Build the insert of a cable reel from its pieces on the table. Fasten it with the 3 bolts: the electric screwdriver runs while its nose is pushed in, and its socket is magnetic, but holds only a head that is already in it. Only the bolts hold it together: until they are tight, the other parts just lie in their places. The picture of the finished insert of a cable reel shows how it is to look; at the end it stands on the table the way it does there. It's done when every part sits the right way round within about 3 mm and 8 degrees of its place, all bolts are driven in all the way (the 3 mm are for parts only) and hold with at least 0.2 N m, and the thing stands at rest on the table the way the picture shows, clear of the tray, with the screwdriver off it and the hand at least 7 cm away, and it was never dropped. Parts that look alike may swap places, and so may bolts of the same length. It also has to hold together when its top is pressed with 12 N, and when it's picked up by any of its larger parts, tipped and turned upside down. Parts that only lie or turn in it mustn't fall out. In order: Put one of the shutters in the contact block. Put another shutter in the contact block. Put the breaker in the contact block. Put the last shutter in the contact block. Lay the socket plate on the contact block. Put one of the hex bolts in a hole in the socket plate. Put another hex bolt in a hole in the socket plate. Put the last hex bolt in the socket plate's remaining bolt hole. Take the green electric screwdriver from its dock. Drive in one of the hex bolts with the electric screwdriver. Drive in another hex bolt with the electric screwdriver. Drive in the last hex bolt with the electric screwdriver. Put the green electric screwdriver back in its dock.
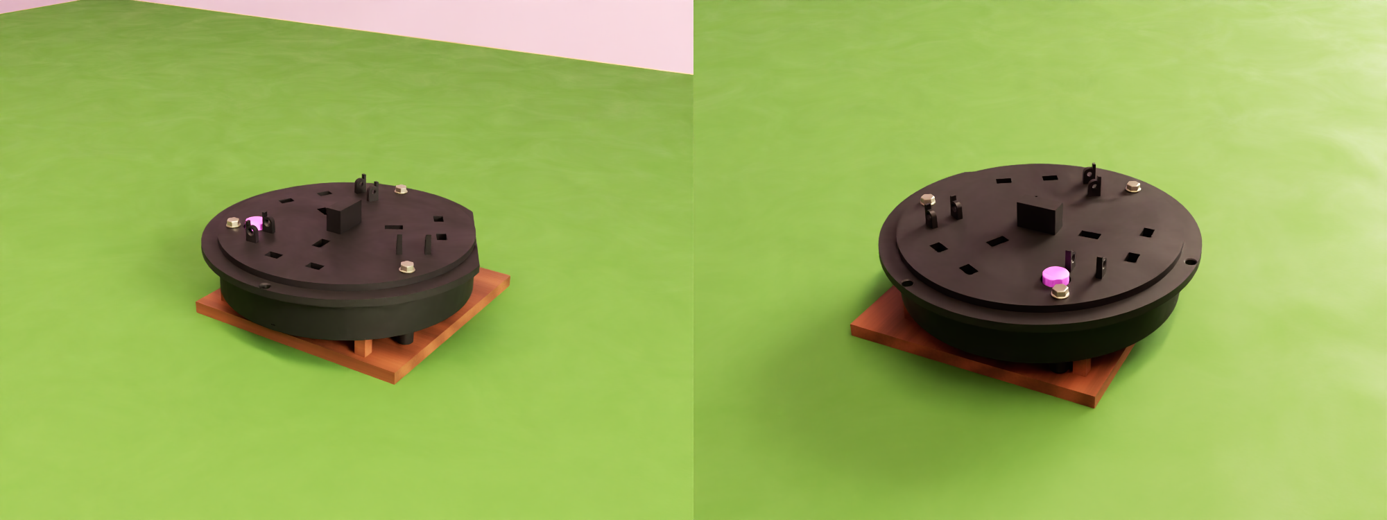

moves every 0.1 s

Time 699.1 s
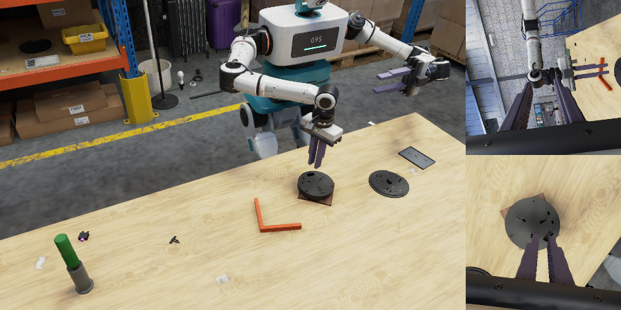C541 R565708477501600500436500577015e497642509 L615650510406500466500600500038e695672603

R476500500500504500500 L481500492500504500500 B485501450
R477500502500505500500 L482500493500504500500 B483501442
R479499503500505500500 L483500495500504500500 B481501435
R482499503501504500500 L485500497500504499500 B479501429
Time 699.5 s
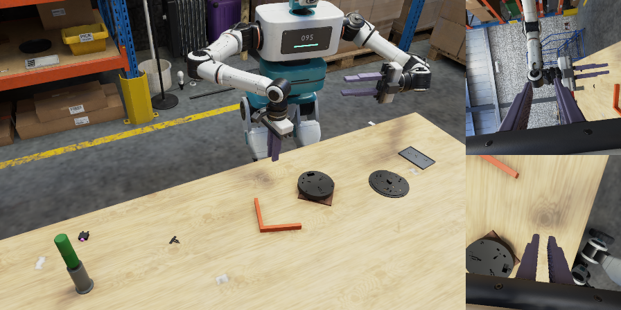C541 R534708486501600500454501589015e469642534 L590650508401500486500600500038e683673580

R485500504501503500500 L487500498500503499500 B478502425
R489500504500502500500 L490499499500502500500 B478502423
R494500503 L494500500 B478502423
R497500501 B478501425
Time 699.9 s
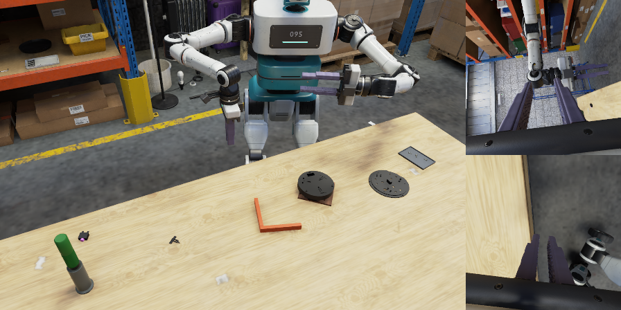C541 R493708513501600500482501598015e446642571 L552650517401500516500600499038e665673560

R500500500 L501500500 B479501428
R504500498 L504499499500499500500e506497501 B480501433
R508500495500499501500e506497493 L508500498500498500500 B482501439
R511499492500497501500 L512500497500497500500 B485501448
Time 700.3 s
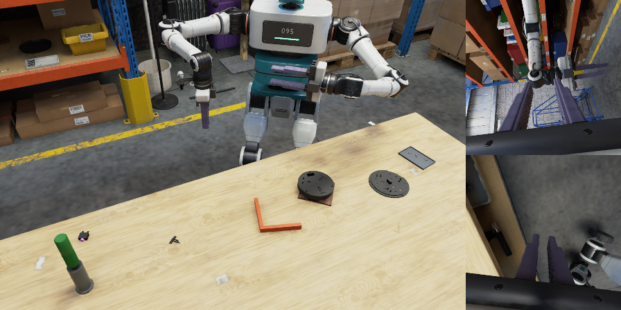C541 R472709537501600499502501600015e437642604 L531650530406501535500600499038e651672550

R513499489500496500500 L514500496500497500500 B488501457
R515501487501496500500 L516501495500496500500 B491501468
R516501486501496500500 L518500494500496500500 B494500479
R518500485500495500500 L520500493500495500500 B497500490
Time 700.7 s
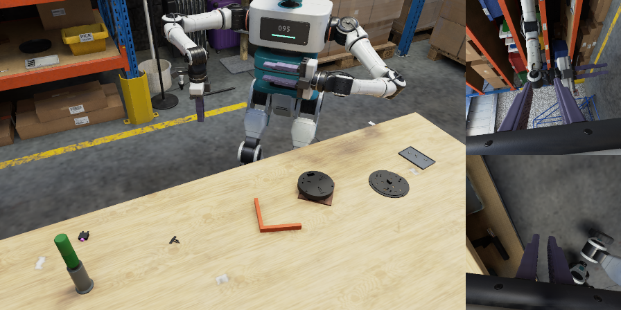C541 R469708546501600500507500600015e439641615 L527650536408501539500600499038e649672549

R517500485500495500500 L518500494500495500500 B503500495
R511500489 L512500497 B512500490
R501501497 L501501498 B522499481
R491502506499502500500 L490501501500502500500 B531499471
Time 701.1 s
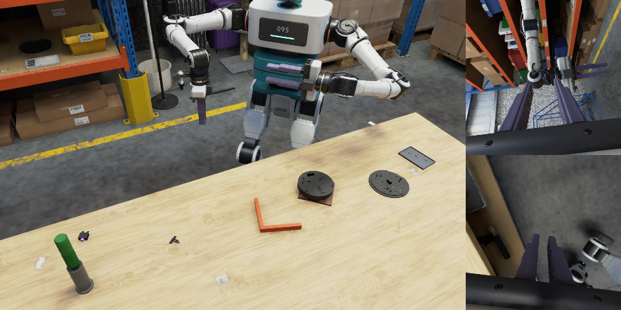C541 R468708541500600500505500600015e440642610 L527650531408500538500600499038e649672544

R487501511499504500500 L486500504500504500500 B540499463
R488500511500504500500 L486500505500504500500 B548498456
R490500510501503499500 L487501504500504500500 B554497450
R491501511501503499500 L489501504500503500500 B559497445
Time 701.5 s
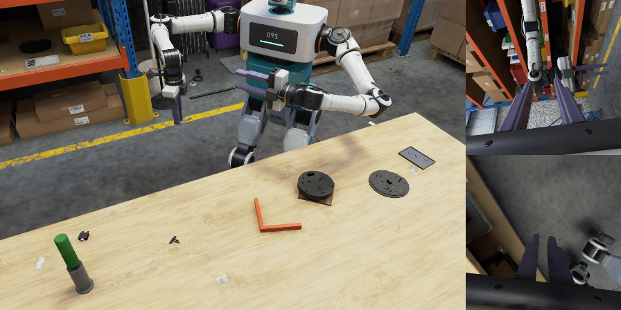C541 R442708541500600499524500597015e425642614 L498650521416500555500600499038e620673513

R493501511500503500500 L491500504500502500500 B563497441
R495500508 L494500504500502500500 B566496438
R496500506500501500500 L495501503 B568496437
R497500504 L496501503500501500500 B568496437
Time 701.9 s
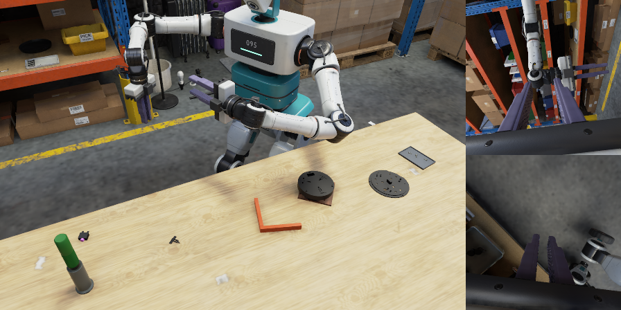C541 R411708544500600499544501590015e408642619 L461650512430500572499600499038e577673480

B566496439
R501500499 L501500500 B563496442
R502500497 L502499498500499499500 B558497446
R502500494500499500500 L504499496500498500500 B553498451
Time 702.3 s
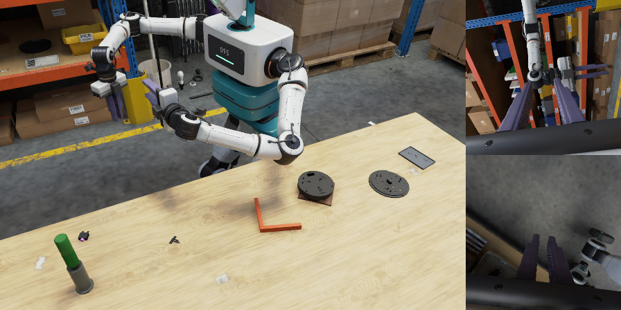C541 R382708548500600499560500580015e393642623 L426650508445500583500600499038e535673455

R503499492500498500500 L506500495500498500500 B546498457
R503499490500497500500 L506500493500497500500 B538499464
R503500488500497500500 L507499492500497500500e514496496 B529499472
R503499485500497500500 L509499490500497500500 B520500481
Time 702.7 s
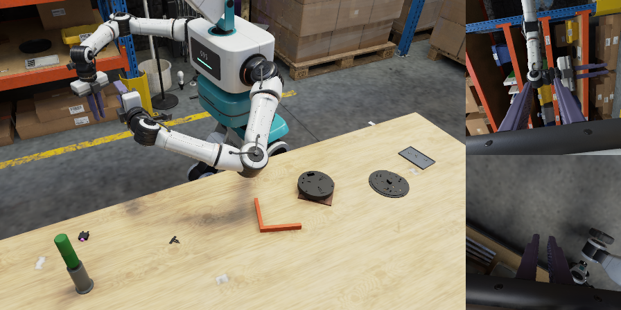C541 R366709549501600499566500576015e384642622 L406650505451500587500600499038e511672442

R503499483500496500500 L509499489500496500500 B511500490
R504499482500496501500 L510499488500496500500 B503500499
R505499482500496501500 L511499488500496501500 B500500507
R504500482500496500500 L510500488500496500500 B499500514
